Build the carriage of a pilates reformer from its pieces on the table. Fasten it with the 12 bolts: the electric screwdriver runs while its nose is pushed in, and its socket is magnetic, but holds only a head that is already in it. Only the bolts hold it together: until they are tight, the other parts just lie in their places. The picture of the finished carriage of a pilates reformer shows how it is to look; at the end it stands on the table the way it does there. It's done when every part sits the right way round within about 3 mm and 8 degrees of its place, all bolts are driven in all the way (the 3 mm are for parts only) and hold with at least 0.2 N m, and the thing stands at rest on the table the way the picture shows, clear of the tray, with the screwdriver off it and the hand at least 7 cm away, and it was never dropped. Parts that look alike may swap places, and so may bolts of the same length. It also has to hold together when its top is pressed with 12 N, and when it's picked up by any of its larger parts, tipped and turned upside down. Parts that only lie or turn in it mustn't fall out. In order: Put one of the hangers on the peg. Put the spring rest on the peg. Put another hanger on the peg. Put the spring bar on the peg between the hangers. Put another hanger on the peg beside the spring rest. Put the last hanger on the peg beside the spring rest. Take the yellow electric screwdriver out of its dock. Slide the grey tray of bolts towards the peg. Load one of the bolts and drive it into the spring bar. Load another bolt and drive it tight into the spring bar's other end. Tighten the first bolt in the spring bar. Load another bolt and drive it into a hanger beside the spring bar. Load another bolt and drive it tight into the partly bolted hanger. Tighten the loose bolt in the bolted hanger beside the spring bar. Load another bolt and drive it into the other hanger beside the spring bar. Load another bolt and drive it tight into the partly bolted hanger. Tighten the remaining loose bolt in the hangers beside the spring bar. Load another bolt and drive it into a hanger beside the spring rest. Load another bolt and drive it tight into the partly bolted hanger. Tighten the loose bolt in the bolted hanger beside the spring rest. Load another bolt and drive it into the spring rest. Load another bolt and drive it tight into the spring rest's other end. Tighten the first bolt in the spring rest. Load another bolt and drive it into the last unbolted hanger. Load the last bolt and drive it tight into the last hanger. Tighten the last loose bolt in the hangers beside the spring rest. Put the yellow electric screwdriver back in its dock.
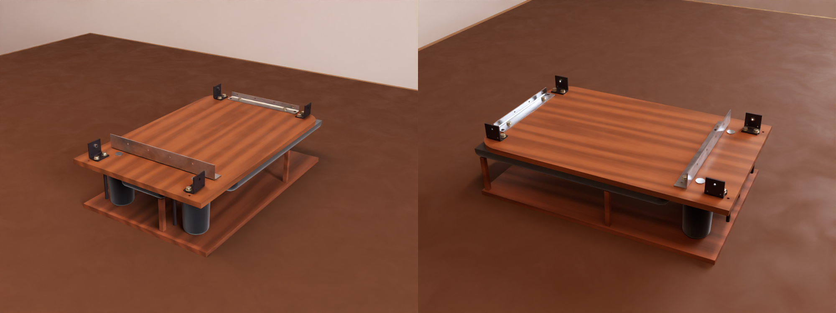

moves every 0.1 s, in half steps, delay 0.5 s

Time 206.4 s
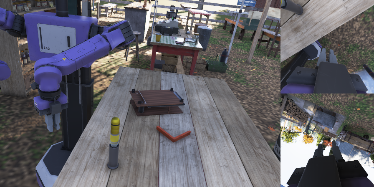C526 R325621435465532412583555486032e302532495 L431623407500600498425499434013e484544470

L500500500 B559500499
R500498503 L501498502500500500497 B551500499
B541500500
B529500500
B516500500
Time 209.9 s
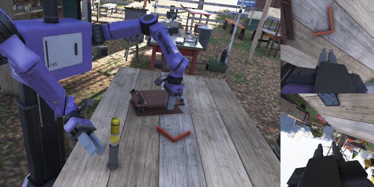C526 R478621382566532432546554571032e410532387 L546623467501600499530499405012e516543541

R472500483 L489498466499506498500
R483500490500504500500 L496500481
L500500493500502500500
hold
hold
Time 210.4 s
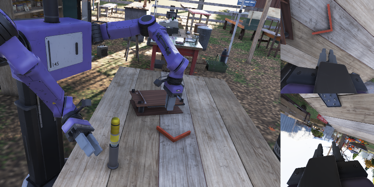C526 R475621380565532431547554569032e411531384 L545623463501600500528499404012e514544539

R500500500
hold
hold
hold
hold
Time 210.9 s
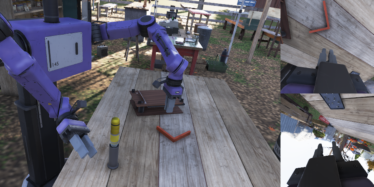C526 R471621378563532429549554568032e409531383 L544623459501600499525499403012e514544534

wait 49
R498500501500502500503
R494502502504508495500
R488506504509518488495
R480510507512528483500
R480510510514532479500
R477510512516534478500e507550482
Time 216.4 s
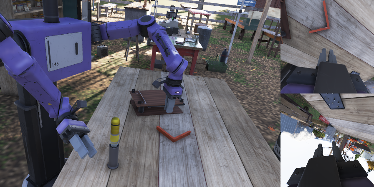C526 R471621378563532429549554568032e409531383 L544623459501600499525499403012e514544534

R478510511516536478500
R476512508516536478500
R479512506516536478497
R480512503518534477500
R482512503518534477500e505526496
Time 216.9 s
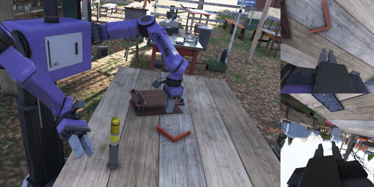C526 R468623379554531422565543562030e410537381 L544623459501600499525499403012e514544534

R483514498518534477500
R485516496518534477500 L499498498500500500505
R487516492519534478500 L494496495500502500500
R488516491519534478500 L486492491500506500500
R492516489519534478503e494510495 L466486478500514500500
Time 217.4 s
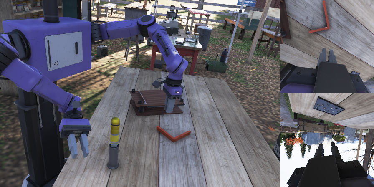C526 R463625381537535414586523546027e412545379 L544623459501600500525499403012e514544534

R492516486519534478497 L447478462500522500508
R494518485520534477500 L429472448500530500500
R494518482520534477497 L417466440500534500506e488482464
R497520482522534479500 L412466436500536500500
R498520481522532479500e478514487 L411466434500538500506
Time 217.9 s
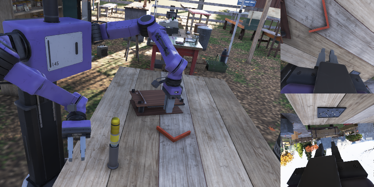C526 R460629379520542411597502523027e413548378 L542622458501600499523499403017e514543534

R500520480522532479500 L411466434500538500500
R502520479522532479500 L411464434500538500506e479490448
R505518476522532479500 L411462434500538500500
R509520478522532479497 L414464435500536500506
R509522478522532479507 L416464435498536501500e470492443
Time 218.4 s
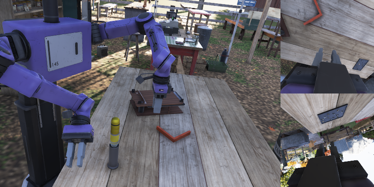C526 R459633376505553415598483495022e410550377 L526616446501600499500499400037e511540528

R509522478523532478500 L415466436498536501506
R510520477524532479500e476518488 L413468438498536501500e467500442
R513520478524532479500 L413472440500536500500
R513520478523532480500 L430494453500528500500
R514520479523534480497 L452520469500518500500
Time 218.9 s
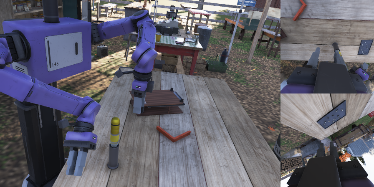C526 R460637371495566425590471468019e405553374 L506608432502600499471500404049e506537516

R516520481523534480500 L475536486500510500500
R518522484524532482500 L490536497498504501504e504522492
R518520484524532482500 L498524501
R516520485524532482500
R518520487526532481500 L500500500500500500497
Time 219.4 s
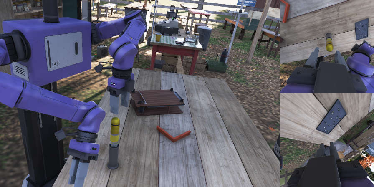C526 R463642366489580441573466441019e401556372 L488603419501600499448499415055e498536503

R518520491526532481497e490520497
R521520494524534482500 Le500500500
R522520499525534484497e497522500
R523516500524534485500 Le502492499
R519522506525534486500e497526500
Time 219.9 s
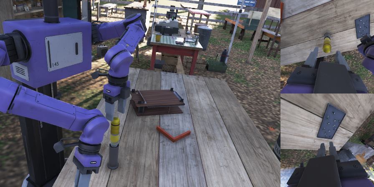C526 R466647362488591459550470419016e399559371 L486609418500600498445499416059e498540501

R522516506524534485500 Le502492499
R520522510525534486500e497526500
R523520510524530485500 Le502490499
R517530512522526489503e501528502
R512532509514518492500
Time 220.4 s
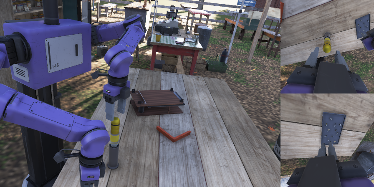C526 R471651361492598480524482405012e399563371 L486609418500600499445499416056e497541501

R504536505508508497495
R501524502502502499500
L500500500
hold
hold
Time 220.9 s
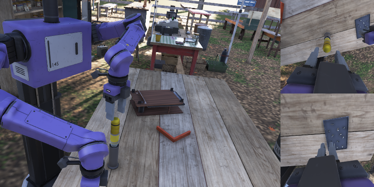C526 R475657363499600499500499400015e399566371 L486608418500600499445499416056e498539501

hold
hold
hold
hold
hold
hold
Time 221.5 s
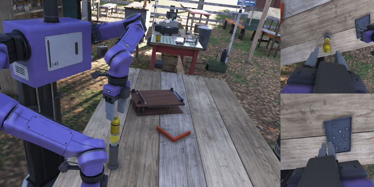C526 R476661364500600500498500400010e400569372 L486609418500600499445499416056e498540501

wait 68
L501508502
L503520500
L504536502
L504552502
L502562503e508532497
L501568502
L500560503
L500546500
L500528500
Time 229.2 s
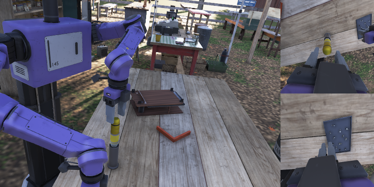C526 R476660364500600500498500400010e400569372 L486613418500600499445499416056e498541500

hold
hold
hold
L500500500499500498460
L500500500499500498460
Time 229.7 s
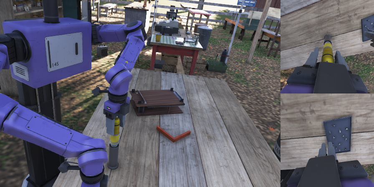C526 R476661364500600500498500400010e400569372 L487626419500600499445499416056e499547499

L500500500500500500460
L501500502500500500467
hold
hold
hold
hold
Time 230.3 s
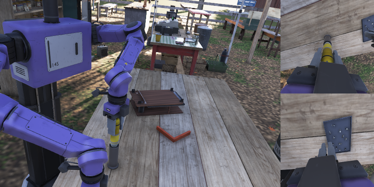C526 R476661364500600500498500400010e400569372 L486626418501600498445499416033e499548499

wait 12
R500506500 L501496502
R500514500 L501486502
R502526499 L500466500e500488503
R502536499 L502442499
R502538499 L500422497
R500534500499500498500 L499412498e493462508
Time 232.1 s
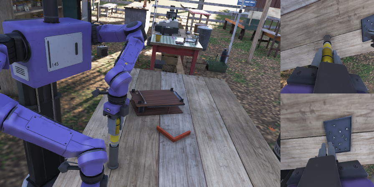C526 R476661364500600500498500400010e400569372 L486626418501600498445498416034e499548499

R500520500 L497408500
L496408501
L497408502
R500500503 L497410502e488462507
L512414506
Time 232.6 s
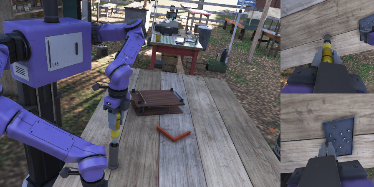C526 R476666363500600501498501400010e402572373 L487619418501600498445499416034e499544500

L534422509
L558432514
L571442514e506494515
L568456514
L551470512
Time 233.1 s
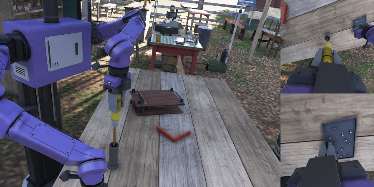C526 R476669363501600500497500400010e403573373 L486599418501600498445499416034e496535502

L529484508
hold
hold
L500496500
hold
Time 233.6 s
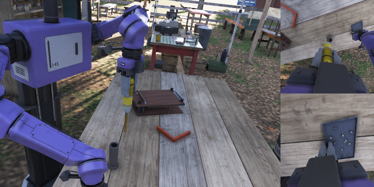C526 R476669363501600500498500400010e403573373 L498584421501600498445499416034e497531505

hold
L498498501
hold
hold
hold
hold
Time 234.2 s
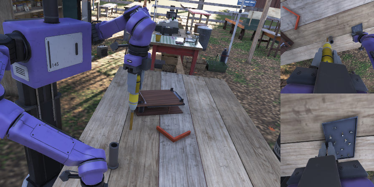C526 R476669363501600500497500400010e403573373 L502582422501600498445499416034e497531506

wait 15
R500502500
R500504500
R500508500
R500508500
R500510500
R500508500
R500500500
hold
hold
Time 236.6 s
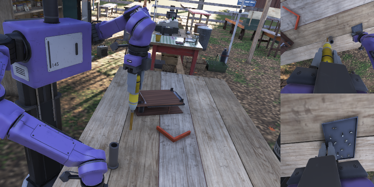C526 R476670363501600500497500400010e403574373 L501583422501600498445499416034e497531506

hold
hold
hold
R498500501500500500490
hold
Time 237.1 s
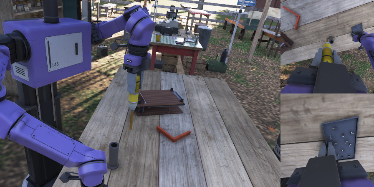C526 R476671363500600500498500400010e403574373 L501583422501600498445499416034e497531506

hold
R500500500
hold
hold
hold
